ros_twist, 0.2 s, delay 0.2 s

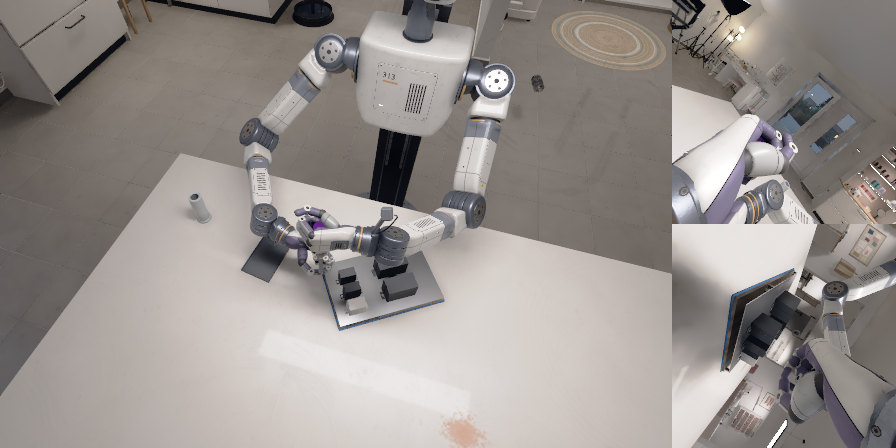R 620 -73 874, 77 61 -19, -63 77 -5, 0, tips 18 41 106, 19 53 107, 7 45 63, -11 43 56, -22 42 51. L 585 -139 1091, -48 -87 0, -87 48 -13, 0, tips 36 -65 102, 20 -37 70, 6 -35 70, -9 -30 67, -21 -28 67. Base. Camera 1045 81 1784, -54 -16 -83, -30 95 2

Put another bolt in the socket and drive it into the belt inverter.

right_twist: {linear: {x: 0.008, y: 0.000, z: 0.001}, angular: {x: 0.00, y: 0.01, z: 0.11}}
right_gripper: {position: 0.000}
right_thumb: {thumb_x: 0.000, thumb_y: 0.000, thumb_z: 0.000}
right_index: {index_x: 0.000, index_y: 0.000, index_z: 0.000}
right_middle: {middle_x: 0.000, middle_y: 0.000, middle_z: 0.000}
right_ring: {ring_x: 0.000, ring_y: 0.000, ring_z: 0.000}
right_little: {little_x: 0.000, little_y: 0.000, little_z: 0.000}
left_twist: {linear: {x: 0.000, y: 0.000, z: 0.000}, angular: {x: 0.00, y: 0.00, z: 0.00}}
left_gripper: {position: 0.000}
left_thumb: {thumb_x: 0.000, thumb_y: 0.000, thumb_z: 0.000}
left_index: {index_x: 0.000, index_y: 0.000, index_z: 0.000}
left_middle: {middle_x: -0.005, middle_y: 0.000, middle_z: 0.005}
left_ring: {ring_x: 0.000, ring_y: 0.000, ring_z: 0.000}
left_little: {little_x: 0.000, little_y: 0.000, little_z: 0.000}
cmd_vel: {linear: {x: 0.000, y: 0.000}, angular: {z: 0.00}}
